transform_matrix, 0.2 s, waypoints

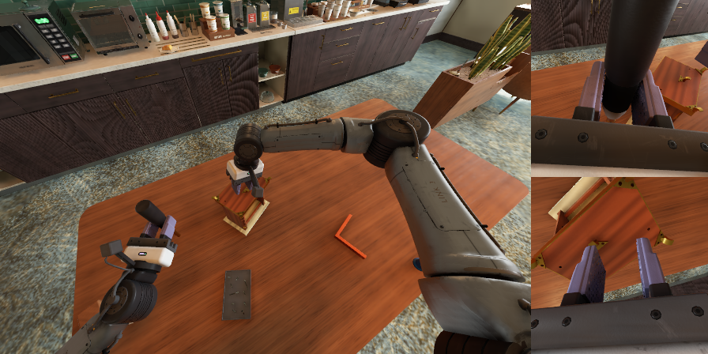R 541 -110 281, -2 23 -97, -8 97 23, 36. L 512 126 309, 87 -49 -1, -49 -87 0, 30. Base. Head -27 54. Camera 225 -33 764, 52 -27 -81, -45 -89 0
right matrix: -0.997 -0.078 -0.018 0.541 -0.080 0.970 0.231 -0.110 -0.001 0.232 -0.973 0.281; gripper: 0.036
left matrix: 0.004 -0.495 0.869 0.512 -0.004 -0.869 -0.495 0.126 1.000 -0.001 -0.005 0.309; gripper: 0.030
base: 0.000 0.000 0.000
head: -0.471 0.942

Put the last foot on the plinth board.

right matrix: -0.970 -0.244 -0.011 0.546 -0.243 0.960 0.142 -0.121 -0.024 0.141 -0.990 0.286
left matrix: 0.003 -0.495 0.869 0.512 -0.003 -0.869 -0.495 0.126 1.000 -0.001 -0.004 0.310; gripper: 0.000
head: -0.473 0.941
